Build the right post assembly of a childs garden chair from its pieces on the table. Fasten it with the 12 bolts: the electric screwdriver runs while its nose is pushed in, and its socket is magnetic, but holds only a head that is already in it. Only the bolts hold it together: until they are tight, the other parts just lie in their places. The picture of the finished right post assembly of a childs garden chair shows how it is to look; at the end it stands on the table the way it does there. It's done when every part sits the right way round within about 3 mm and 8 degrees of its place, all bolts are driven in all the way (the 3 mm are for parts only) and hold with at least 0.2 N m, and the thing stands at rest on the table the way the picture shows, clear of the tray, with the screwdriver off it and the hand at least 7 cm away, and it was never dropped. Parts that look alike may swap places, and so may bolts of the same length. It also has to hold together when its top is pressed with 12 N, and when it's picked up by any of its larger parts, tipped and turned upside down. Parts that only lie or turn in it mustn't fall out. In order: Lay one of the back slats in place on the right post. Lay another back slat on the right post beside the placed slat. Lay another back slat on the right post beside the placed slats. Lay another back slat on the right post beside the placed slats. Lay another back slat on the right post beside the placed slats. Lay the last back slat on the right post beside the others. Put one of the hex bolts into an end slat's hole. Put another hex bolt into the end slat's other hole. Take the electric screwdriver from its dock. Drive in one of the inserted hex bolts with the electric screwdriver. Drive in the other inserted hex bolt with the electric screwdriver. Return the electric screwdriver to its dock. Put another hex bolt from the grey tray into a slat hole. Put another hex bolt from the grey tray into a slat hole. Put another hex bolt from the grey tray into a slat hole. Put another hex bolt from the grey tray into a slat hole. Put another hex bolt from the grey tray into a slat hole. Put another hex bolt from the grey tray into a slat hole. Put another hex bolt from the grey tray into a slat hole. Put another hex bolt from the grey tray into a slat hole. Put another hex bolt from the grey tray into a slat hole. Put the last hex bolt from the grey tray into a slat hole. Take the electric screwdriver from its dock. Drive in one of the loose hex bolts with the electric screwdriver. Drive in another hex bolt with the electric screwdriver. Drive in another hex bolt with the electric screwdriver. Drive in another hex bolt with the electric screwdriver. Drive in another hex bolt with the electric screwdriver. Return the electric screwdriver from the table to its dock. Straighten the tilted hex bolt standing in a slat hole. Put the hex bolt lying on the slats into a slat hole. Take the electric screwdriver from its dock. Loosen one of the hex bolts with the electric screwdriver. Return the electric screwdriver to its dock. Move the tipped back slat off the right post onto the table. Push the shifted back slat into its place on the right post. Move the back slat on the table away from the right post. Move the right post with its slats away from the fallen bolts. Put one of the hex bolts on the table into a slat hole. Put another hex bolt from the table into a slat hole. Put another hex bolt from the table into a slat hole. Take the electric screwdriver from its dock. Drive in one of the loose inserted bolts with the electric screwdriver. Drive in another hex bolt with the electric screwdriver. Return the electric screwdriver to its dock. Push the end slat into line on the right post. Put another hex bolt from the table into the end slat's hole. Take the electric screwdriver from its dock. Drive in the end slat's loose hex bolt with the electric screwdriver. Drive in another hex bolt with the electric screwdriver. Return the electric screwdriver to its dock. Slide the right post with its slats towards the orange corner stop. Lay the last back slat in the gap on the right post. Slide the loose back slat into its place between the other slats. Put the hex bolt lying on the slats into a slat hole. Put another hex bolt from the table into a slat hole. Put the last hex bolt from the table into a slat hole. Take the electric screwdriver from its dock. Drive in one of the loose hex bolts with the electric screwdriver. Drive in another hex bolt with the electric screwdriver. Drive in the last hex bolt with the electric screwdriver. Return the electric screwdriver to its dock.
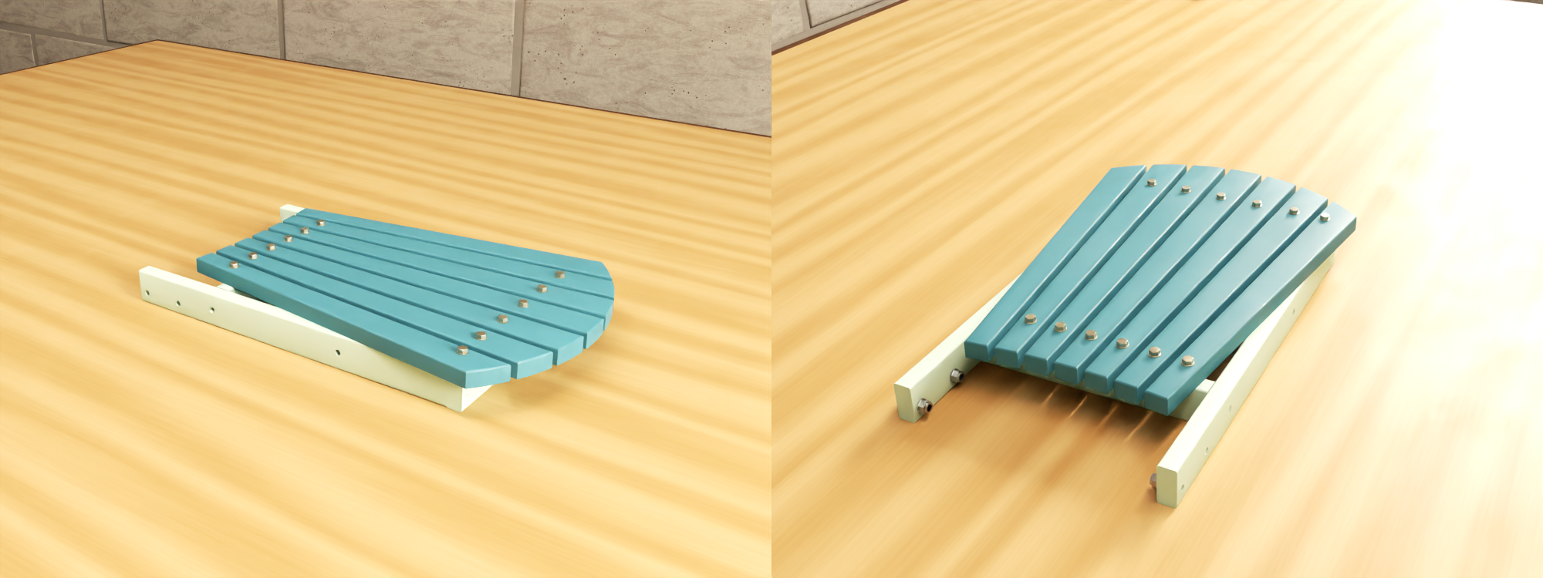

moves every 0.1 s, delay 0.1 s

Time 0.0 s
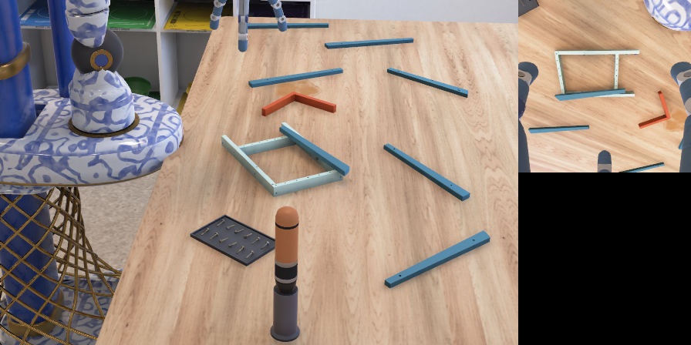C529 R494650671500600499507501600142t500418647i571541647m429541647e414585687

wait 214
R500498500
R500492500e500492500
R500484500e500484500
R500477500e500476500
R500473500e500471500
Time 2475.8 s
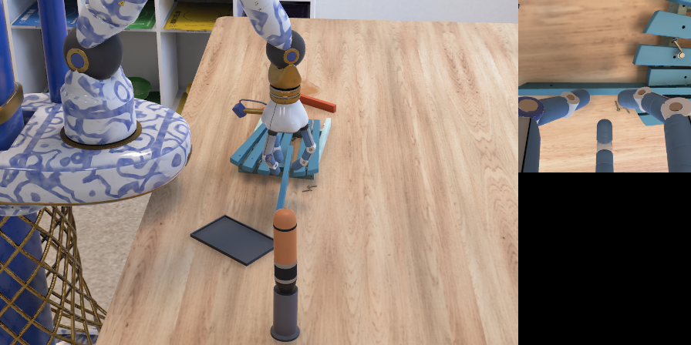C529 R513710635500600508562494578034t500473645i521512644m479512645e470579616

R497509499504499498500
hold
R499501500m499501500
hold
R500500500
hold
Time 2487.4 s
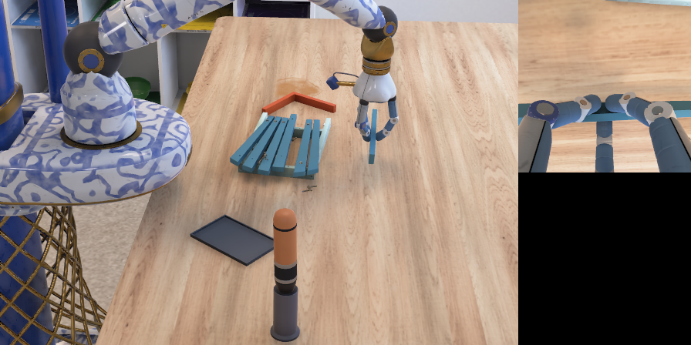C529 R564713675499600499562501578011t500487645i510504645m486508646e500614644

R508518498
R505514499
R503509499
hold
hold
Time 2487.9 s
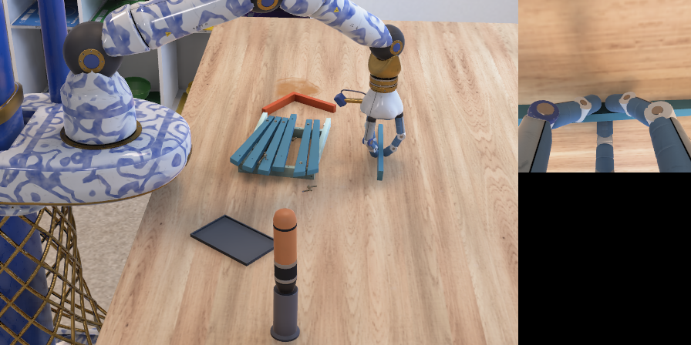C529 R567721675499600499562501579011t500487645i510504645m486508646e502620645

Rm508495496
hold
hold
Ri495501498
R500501500
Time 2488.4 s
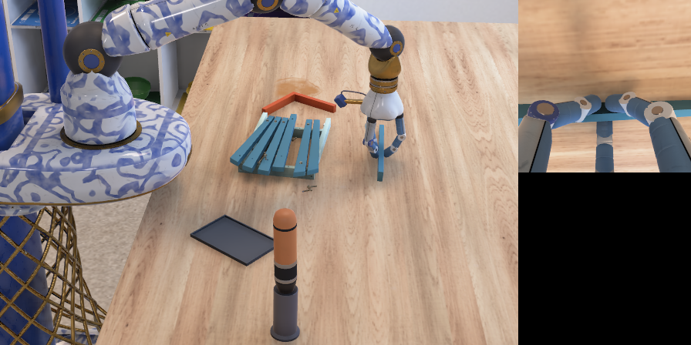C529 R567721675500600499562501579010t500487645i510504645m486508646e502620645

R500502500
R500503500
R500502500
R500502501
hold
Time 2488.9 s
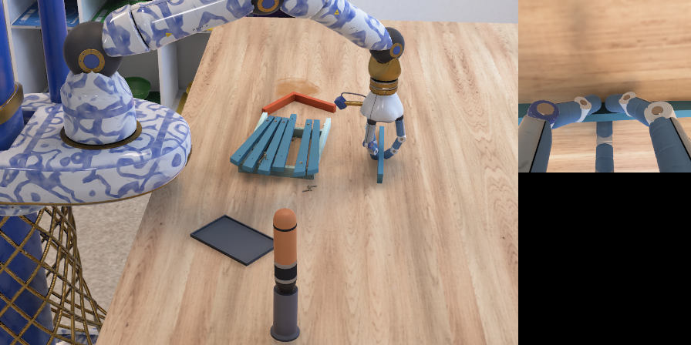C529 R567722675500600499562501579010t500487645i510504644m486508646e502621645

R500501500
R500501499
R500502500m509495496
Ri495501498
R500501500
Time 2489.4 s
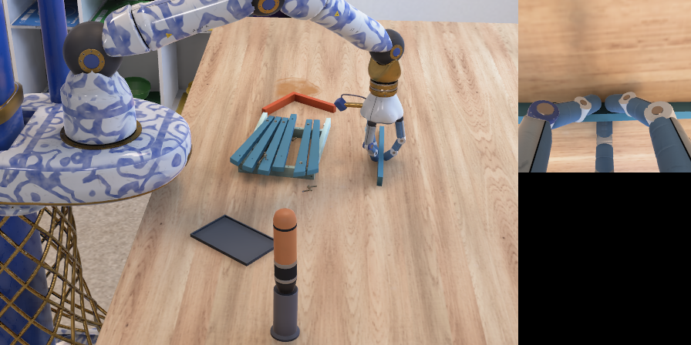C529 R567723675500600499562501578010t500487645i510504644m486508646e502621645

R500500500m509496496
Rt500501500
hold
hold
Rt500502499
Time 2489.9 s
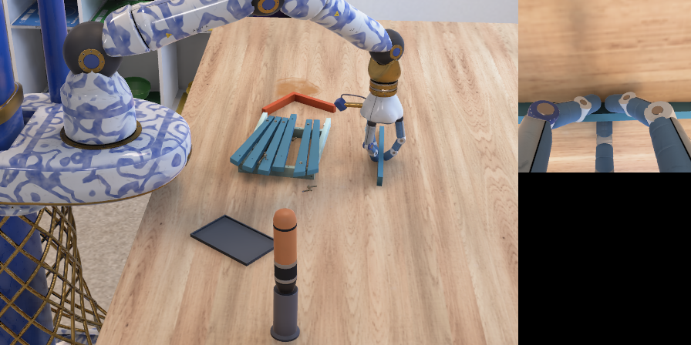C529 R567723675500600499562501579010t500487645i510504644m486508646e502621645

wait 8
Rt500501500i498501499m504498498
R500499500500500501500t500501500i499500500m501500500
Rt500499500i501501500m499500500
Rt500498500i502501500m499501500
Rt500497500i502502500m499501500
Rt500496500i503502500m498501499
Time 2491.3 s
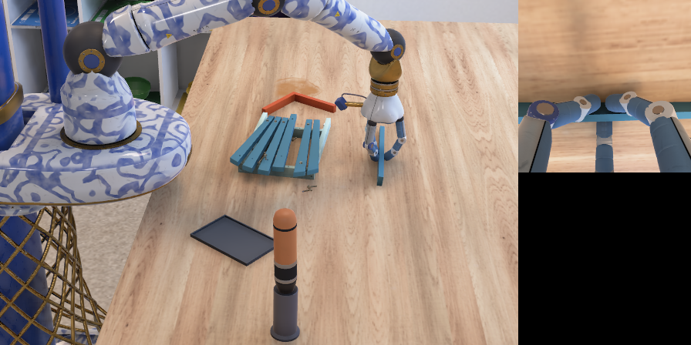C529 R567723675499600499562501579014t500485645i511504644m484509647e502622645

Rt500490501i509506502m493504500
Rt500490501i511508502m492504500
Rt500492501
Ri506504501
Rt500498500m499501500
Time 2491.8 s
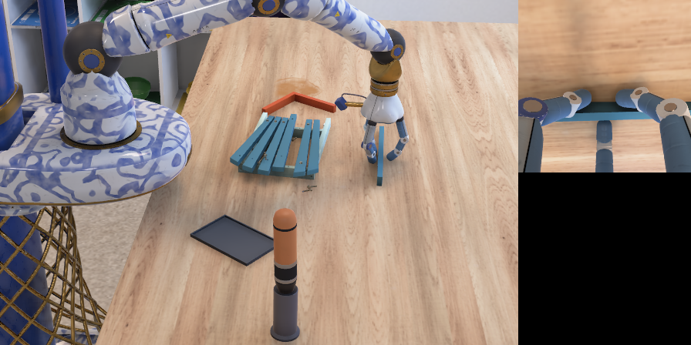C529 R567723675499600499562501579036t500474646i522512646m476513646e502622645

Rt500499500
Rt500494500i505503500m496503500
R499499500t500492500i507504500m494504500
hold
R497499500i503502500
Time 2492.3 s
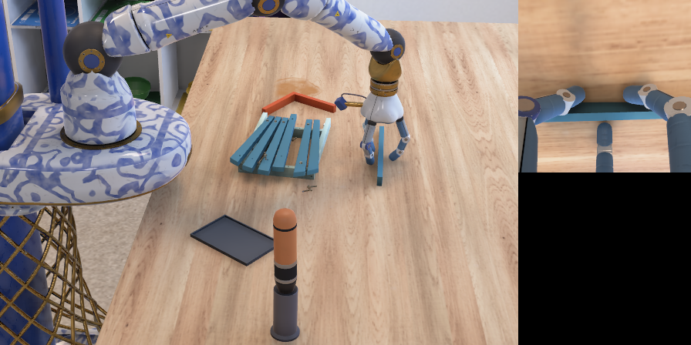C529 R567723675499600499562501579049t500467646i528516647m472516646e502621645

R495499501i501501500
R493499501
R493500502
R494500501
R494500501
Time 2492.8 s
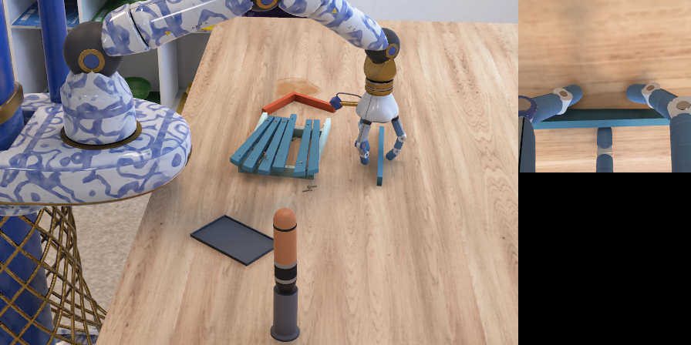C529 R564723676499600499562501579054t500465646i530517647m470517646e501619645

R495499501
R495498501
R495497501
R494497501
R494497501
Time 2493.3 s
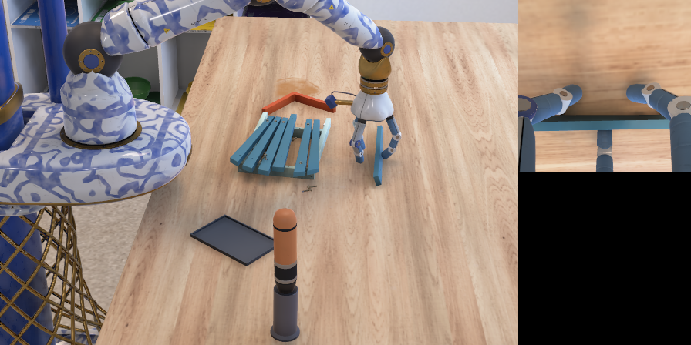C529 R561722676499600499562501578054t500465646i530517647m470518647e500616645

R494497501
R494497501
R496493500
R499489500
R501489500
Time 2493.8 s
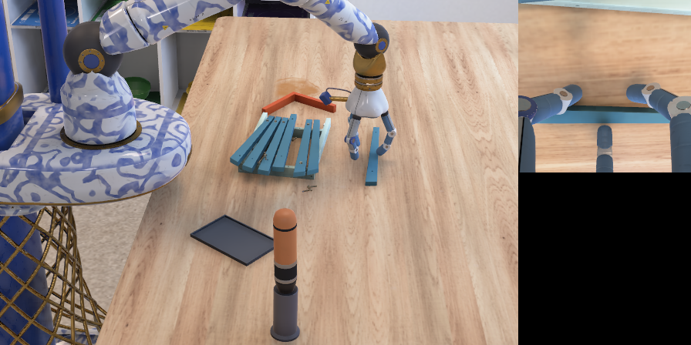C529 R559720676499600499562501579054t500465646i530517647m470518646e499613644

hold
R501498499
hold
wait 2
Rt500499500i502501500m499501500
R501494500t500493500i506504500m494503500
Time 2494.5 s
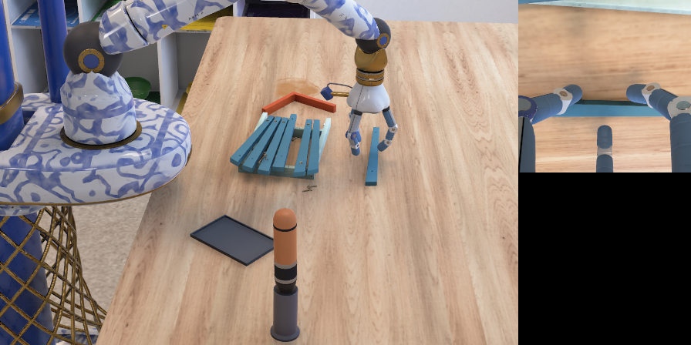C529 R559717676499600499562501579054t500465646i531517647m470518647e498611644

R502486500t500492500i507504500m493504500
R504478499i505503500
R506474499
R506472499
R506473498
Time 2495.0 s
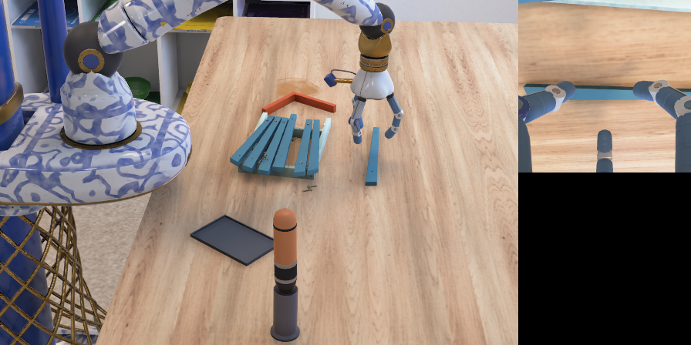C529 R561707676499600499562501579070t500457646i537521647m463521646e496607643

R505476498
R505478499
R504482500
R504485500
R502490500
